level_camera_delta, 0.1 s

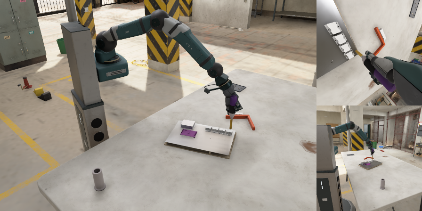R 367 662 1116, 33 53 -78, 51 60 62, 0, tips 71 93 77, 22 48 85, 5 41 73. Base. Camera 815, -2 48 88, 100 4 0

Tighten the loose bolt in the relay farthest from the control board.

R500504501500500500500t493503502i500499494m501502493 B500500500
